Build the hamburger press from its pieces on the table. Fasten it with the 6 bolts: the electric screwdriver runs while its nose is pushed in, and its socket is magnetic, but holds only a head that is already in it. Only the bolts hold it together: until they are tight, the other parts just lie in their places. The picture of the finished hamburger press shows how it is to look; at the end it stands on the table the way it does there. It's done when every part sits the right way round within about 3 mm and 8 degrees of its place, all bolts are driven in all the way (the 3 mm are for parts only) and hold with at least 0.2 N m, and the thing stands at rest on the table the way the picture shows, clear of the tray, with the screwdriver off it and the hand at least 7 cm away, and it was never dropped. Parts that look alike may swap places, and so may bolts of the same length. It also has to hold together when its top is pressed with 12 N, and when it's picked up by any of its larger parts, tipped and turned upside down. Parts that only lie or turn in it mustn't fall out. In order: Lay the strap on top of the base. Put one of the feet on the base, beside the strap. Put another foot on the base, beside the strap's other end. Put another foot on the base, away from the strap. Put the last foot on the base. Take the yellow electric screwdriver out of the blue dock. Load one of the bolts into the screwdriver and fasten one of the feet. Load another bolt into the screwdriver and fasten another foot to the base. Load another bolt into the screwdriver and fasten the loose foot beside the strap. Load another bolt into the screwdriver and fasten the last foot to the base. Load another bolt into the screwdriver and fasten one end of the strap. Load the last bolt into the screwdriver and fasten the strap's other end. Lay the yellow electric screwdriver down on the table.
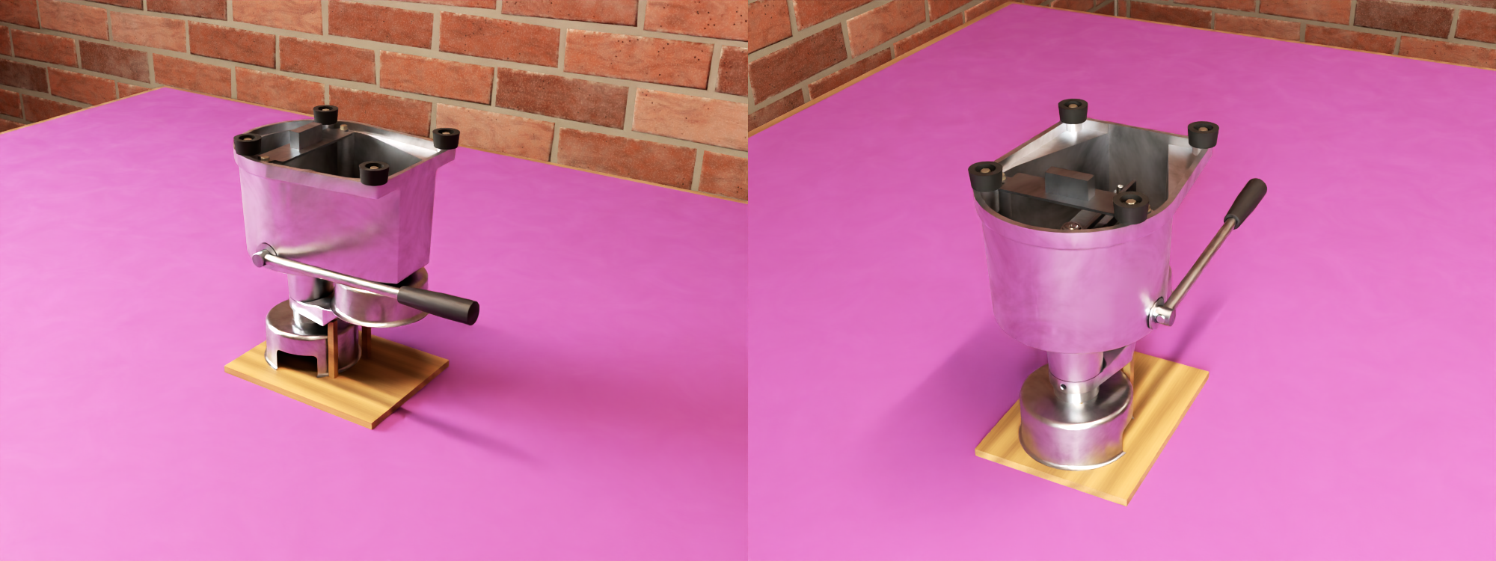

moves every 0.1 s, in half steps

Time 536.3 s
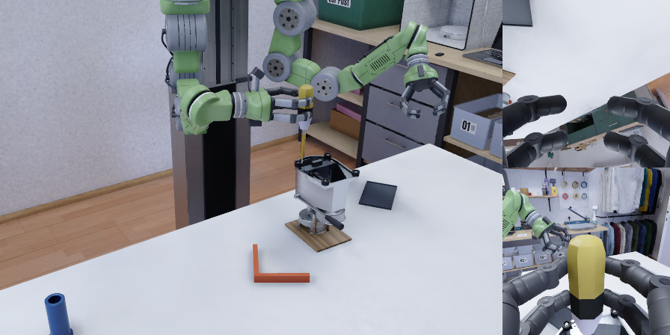C527 R531617566597506524524500403025t519479646i518521645m482521646r482479645e458645620 L624642615508572431596476486035t518525631i518475631m482475631r482525631e564643686

R499514503i501455471m501454471r501544473
R499508503i501455471m501454471r501544473
Ri501455471m501454471r501544473
Ri501455471m501454471r501544473
Ri501455471m501454471r501544473
Ri501455471m501454471r501544473
Ri501455471m501454471r501544473
Ri501455471m501454471r501544473
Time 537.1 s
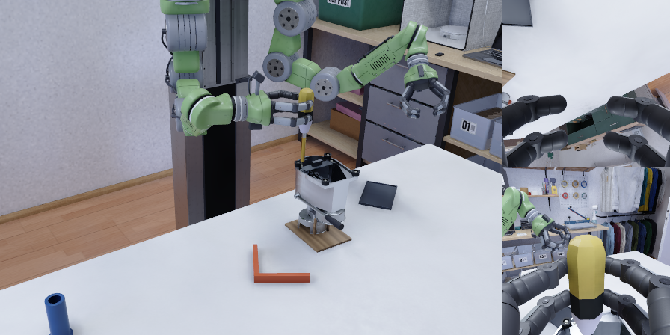C527 R531619566597506524524501403025t519479646i518521645m482521646r482479645e458646621 L624642615508572431596476486035t518525631i518475631m482475631r482525631e564643686

Ri501455471m501454471r501544473
Ri501455471m501454471r501544473
Ri501455471m501454471r501544473
Ri501455471m501454471r501544473
Ri501455471m501454471r501544473
R497500503i501455471m501454471r501544473
R495506503i501455471m501454470r501544473
R496508502i501455471m501454470r501544473
R496506502i501455472m501454471r501544473
R499502503i501455471m501454471r501544473
